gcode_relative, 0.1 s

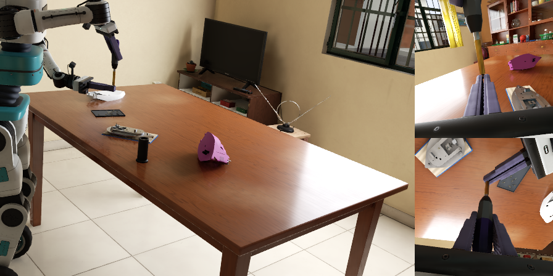R 446 167 312, 41 21 -89, -44 90 0, 29. L 433 164 162, 93 -36 -1, -36 -93 -1, 3. Base. Camera 335 -2084 726, 24 92 -32, 97 -21 12

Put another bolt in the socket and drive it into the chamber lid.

T1 G91 G1 X0.0 Y0.0 Z0.0 A0.0 B0.0 C0.0 S19.0
T2 G91 G1 X-1.2 Y0.1 Z0.6 A0.0 B0.0 C0.0 S5.3
